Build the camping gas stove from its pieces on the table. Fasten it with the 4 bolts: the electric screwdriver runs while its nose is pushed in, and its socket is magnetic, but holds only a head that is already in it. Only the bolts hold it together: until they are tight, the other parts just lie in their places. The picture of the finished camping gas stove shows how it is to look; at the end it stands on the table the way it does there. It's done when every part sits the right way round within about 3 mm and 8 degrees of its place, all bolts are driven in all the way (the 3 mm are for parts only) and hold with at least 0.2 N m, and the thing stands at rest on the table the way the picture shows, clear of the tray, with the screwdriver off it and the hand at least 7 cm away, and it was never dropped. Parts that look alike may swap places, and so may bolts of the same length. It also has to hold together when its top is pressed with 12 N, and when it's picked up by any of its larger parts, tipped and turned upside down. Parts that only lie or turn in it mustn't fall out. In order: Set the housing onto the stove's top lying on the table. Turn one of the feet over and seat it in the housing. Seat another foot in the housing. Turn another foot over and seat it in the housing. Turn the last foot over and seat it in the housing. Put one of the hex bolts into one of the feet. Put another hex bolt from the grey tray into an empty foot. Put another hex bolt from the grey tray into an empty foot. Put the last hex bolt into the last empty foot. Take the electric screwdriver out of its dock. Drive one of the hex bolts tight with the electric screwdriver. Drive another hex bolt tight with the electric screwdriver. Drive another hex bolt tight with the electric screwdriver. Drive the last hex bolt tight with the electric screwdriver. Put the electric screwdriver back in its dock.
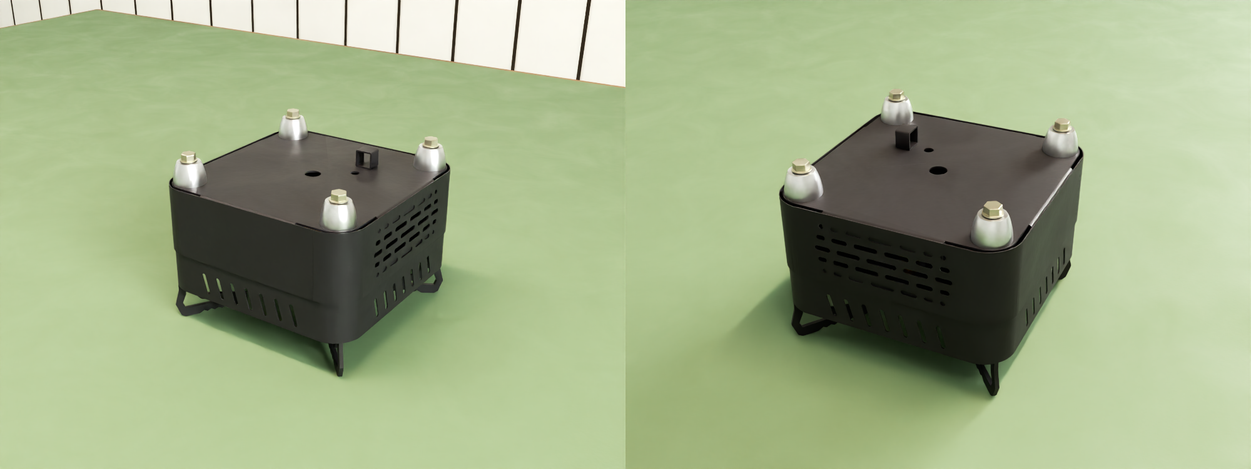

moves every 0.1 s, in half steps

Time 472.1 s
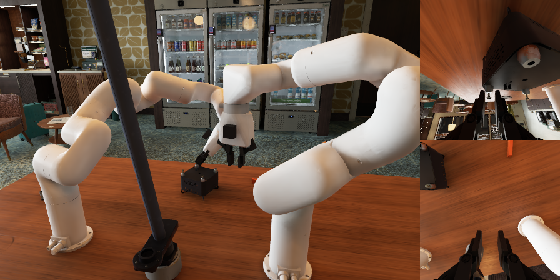C519 R522588453501600500586499450026e587520369 L490616523439579506483495401016e434540482

L477474496500498493500
L458476492500500488500
L440480488498500483495
L423488490499498478500
L408496491500496477500
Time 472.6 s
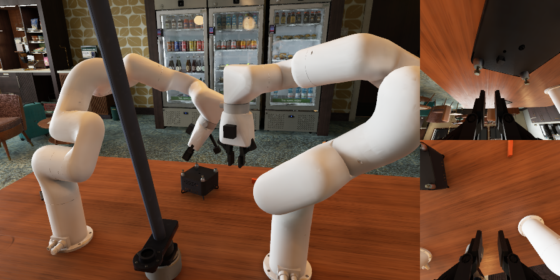C519 R522588453501600500586499450026e587520369 L474611521451587506484498401015e416523478

L407500485498498476500
L402502485498498476500
L400504486498496476500
L401508484498496476500
L397506486498496476500
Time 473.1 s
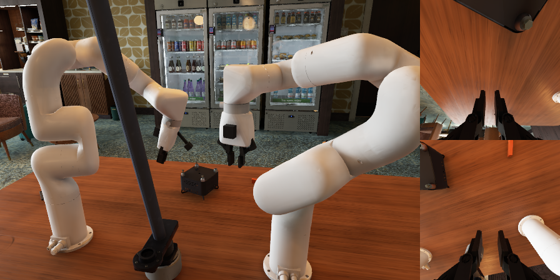C519 R522588453501600500586499450026e587520369 L448612517470595505486500401015e399505450

L399506490498498476500
L397506491499498474500
L401506491499496474500
L402508489501496475500
L405508493500498477500
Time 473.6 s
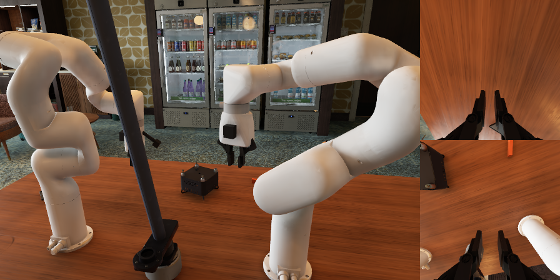C519 R522588453501600500586499450026e587520369 L421614514493600504489503401015e401505422

L401510496498498476500
L403510499498498476500
L402512501497498477500e493498508
L401512503497498477500
L400512502498496476500
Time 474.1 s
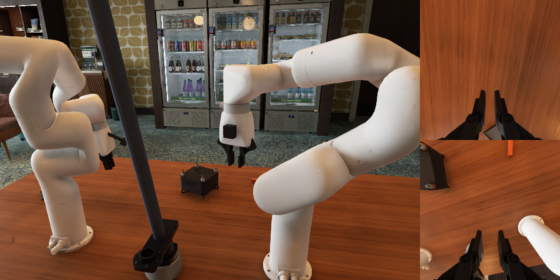C519 R522588453501600500586499450026e587520369 L394617514515599501492503400015e398505421

L402514498497496477500
L402514494499498478500
L405516484497498477500
L403516480497498477500
L407516476497498477500
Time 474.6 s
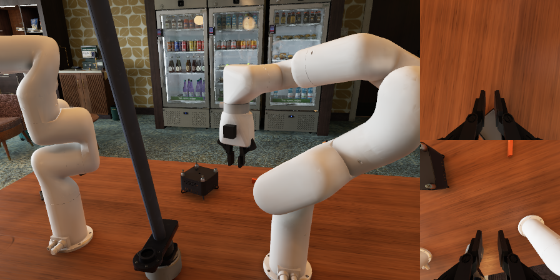C519 R522588453501600500586499450026e587520369 L368621510537593500494502400015e390503433

L407518474497496477500
L407520474497498477500
L407522474497498477500
L415522479497498477500
L419528483496498479500
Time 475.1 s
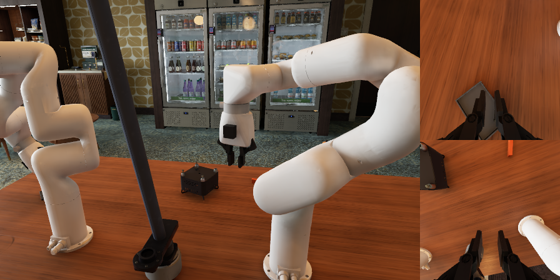C519 R522588453501600500586499450026e587520369 L343626504556583499497501400015e376507452

L437532489497498485500
L454534492498500487500
L471532495498500492500
L485528498
L494518503
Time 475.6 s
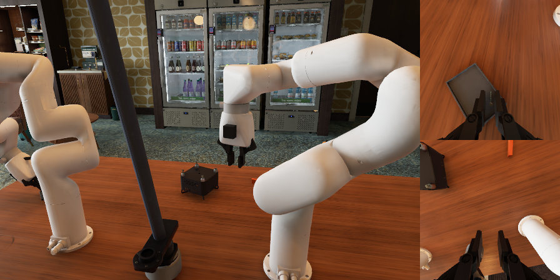C519 R522588453501600500586499450026e587520369 L334634502562578498497500400015e364514464

L498514499500500500500
hold
hold
hold
hold
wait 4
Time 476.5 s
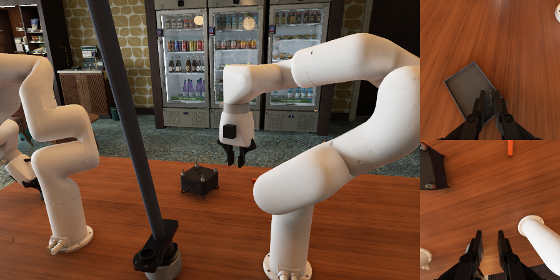C519 R522588453501600500586499450026e587520369 L334636502562578498497500400015e363515465

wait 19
L498504499
L499508497500502500500
L499510497
L500510500
L499512502
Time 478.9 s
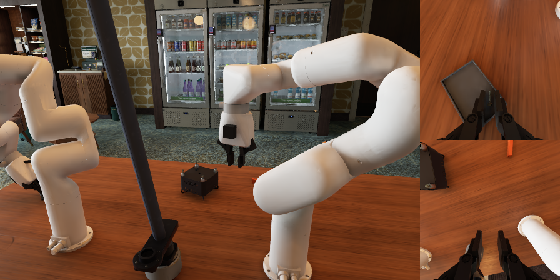C519 R522588453501600500586499450026e587520369 L334638501562578498497500400015e363516466

L499512502
L500508500
L500500500
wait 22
L500500500500500500493
L500500500500500500493
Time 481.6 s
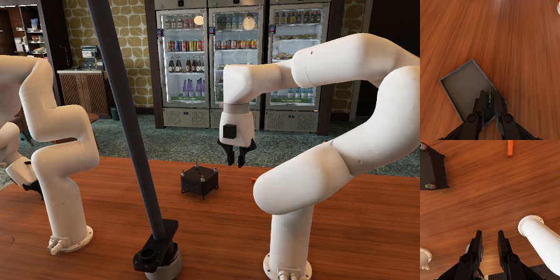C519 R522588453501600500586499450026e587520369 L334639502562578498497500400015e362516466

L500500500500500500493
L500500500500500500488
hold
hold
hold
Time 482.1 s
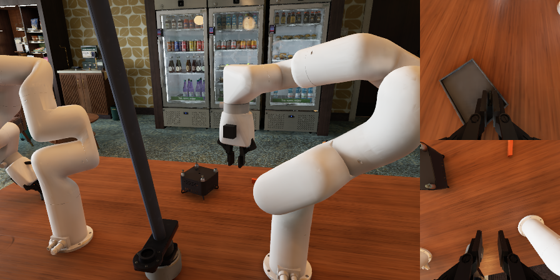C519 R522588453501600500586499450026e587520369 L334639502562578498497500400008e362517466

hold
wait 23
L500498500
L500494500
L502486501
L507478500497498501500
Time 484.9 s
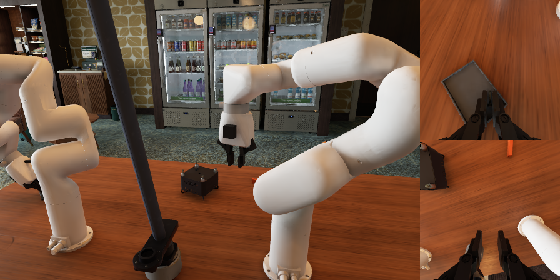C519 R522588453501600500586499450026e587520369 L334636502562578498497499400008e363516465

L516470500495496501500
L533466503489494503500
L549462508484492504500
L567464511478488506500
L579468516475484507500
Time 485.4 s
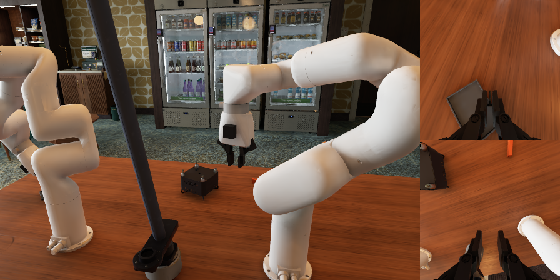C519 R522588453501600500586499450026e587520369 L347627504560580492506485401008e372510458

L588474519472482509500
L593474524471480511500
L590478524472480512500
L592480525472480512500
L597482524472480512500
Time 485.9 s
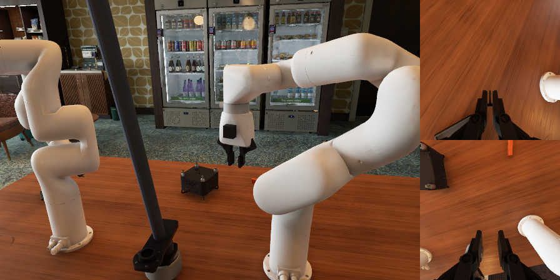C519 R522588453501600500586499450026e587520369 L372621510553582480527461412008e382505451

L596482519472480512500
L595482511474480513500
L597482508473480514500
L597484501475480515500
L599484493475478515500
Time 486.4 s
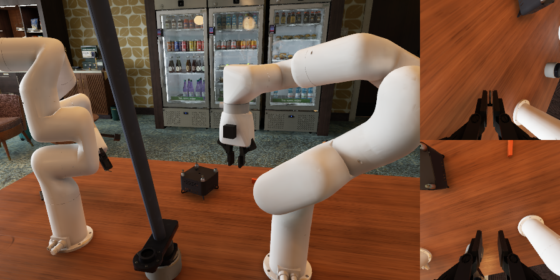C519 R522588453501600500586499450026e587520369 L398616513547583469549447430008e388504446

L595486488475478515500
L599486486474480517500
L596486486476480518500
L598486490477480519500
L599486497477478519500
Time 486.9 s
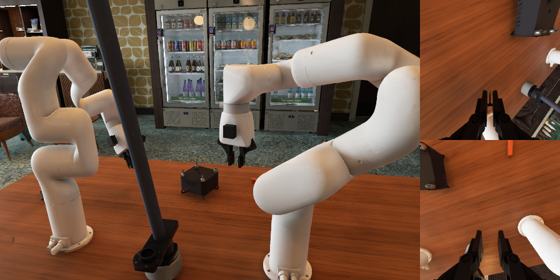C519 R522588453501600500586499450026e587520369 L425613510539582458570444455008e392504445

L597486501477478519500
L596488505479480520500
L601490505478480522500
L595492507480480523500
L599492509480480523500
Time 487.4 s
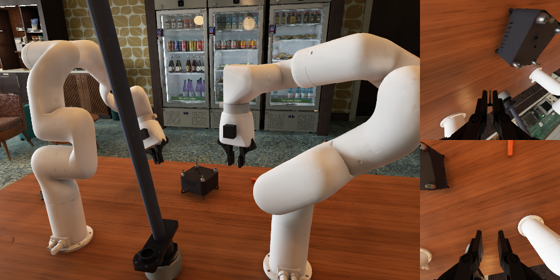C519 R522588453501600500586499450026e587520369 L452610511531580449587454481008e396506455

L600492507480480523500
L599492509481480524500
L599494509481480524500
L600494507482480527500
L598498506482480527500
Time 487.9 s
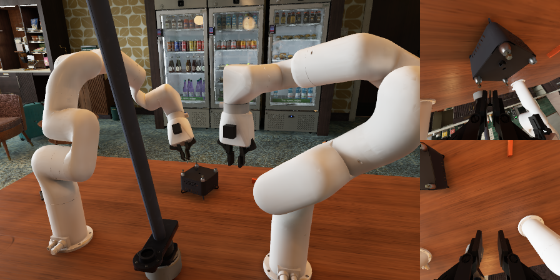C519 R522588453501600500586499450026e587520369 L479608513523576439597475505008e406514471

L597498508483482525500
L593504508485484526500
L584508507487484522500
L573514506489486519500
L553520505492490514500
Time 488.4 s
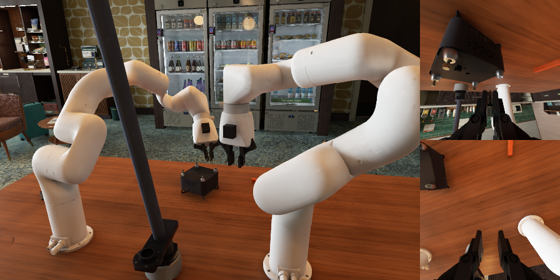C519 R522588453501600500586499450026e587520369 L501610515516572433598498521008e420530483

L535522504495494509500
L520522502497496505500
L508516502
L502510501
L499506502
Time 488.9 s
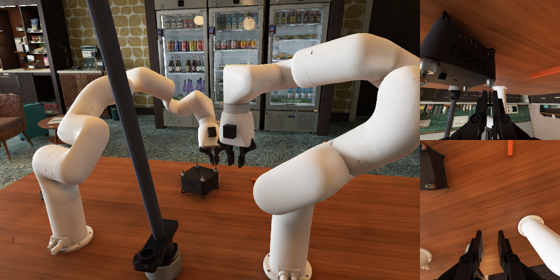C519 R522588453501600500586499450026e587520369 L505614516515571432597502523008e424536486

hold
L500500500
hold
hold
hold
L500500500499500502500
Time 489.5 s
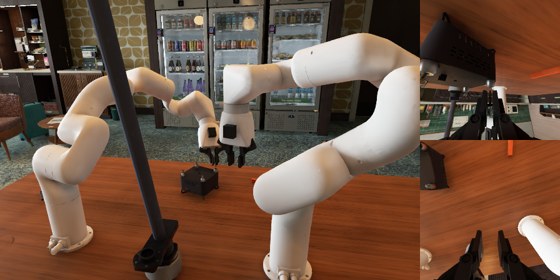C519 R522588453501600500586499450026e587520369 L505615516515571432597502523008e424536486

hold
hold
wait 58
L499504502
L501506503
L499510502
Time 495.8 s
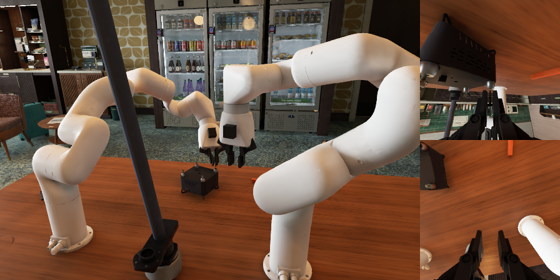C519 R522588453501600500586499450026e587520369 L505615516514571431597503523008e425537487

L500510500
L500510500
L500510500
L500510500
L498510499
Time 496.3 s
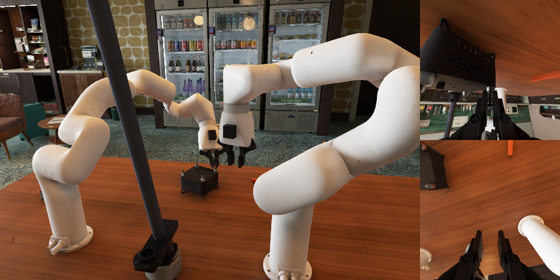C519 R522588453501600500586499450026e587520369 L505618516514571431597503523008e425538487

L498510499
L500508500
hold
L500500500
hold
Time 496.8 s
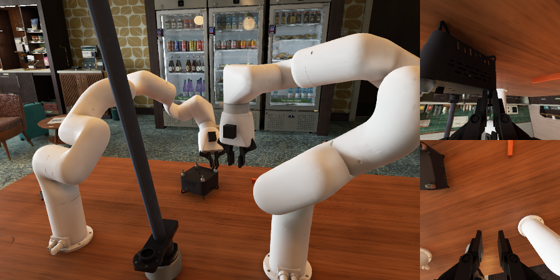C519 R522588453501600500586499450026e587520369 L505619516514571431597503523008e425538488

hold
hold
hold
hold
hold
hold
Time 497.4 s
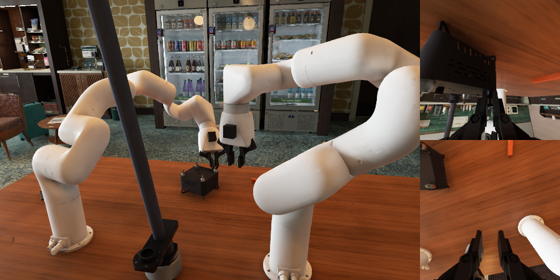C519 R522588453501600500586499450026e587520369 L505619516514571431597503523008e425538488

hold
hold
hold
hold
hold
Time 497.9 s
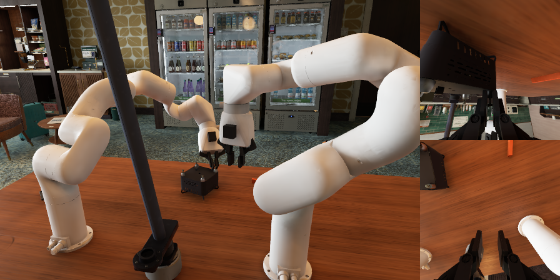C519 R522588453501600500586499450026e587520369 L505619516514571431597503523008e425538488

hold
hold
hold
hold
hold
